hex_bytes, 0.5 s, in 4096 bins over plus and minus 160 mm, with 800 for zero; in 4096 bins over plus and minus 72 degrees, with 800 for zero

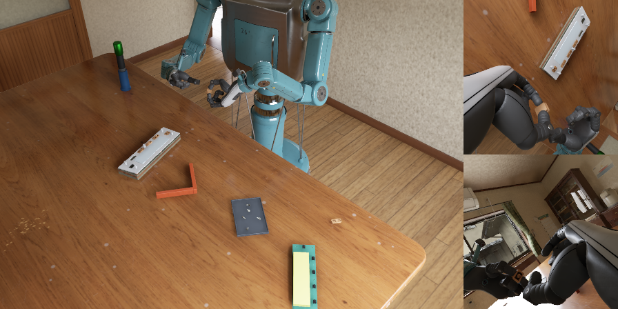R -143 845 1396, 84 4 -55, -50 -35 -79, 19, tips 17 23 106, 17 71 108, 6 44 74. L -94 850 1365, -84 2 55, 17 -94 31, 4, tips 17 -34 106, 18 -60 107, 6 -44 63. Base. Camera 1044, -1 64 77, 100 1 0

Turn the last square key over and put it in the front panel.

806800A1C800800800CEC8008008008008008008008008007F38128297EB8127F4FF2800800800800800800800800800800800800
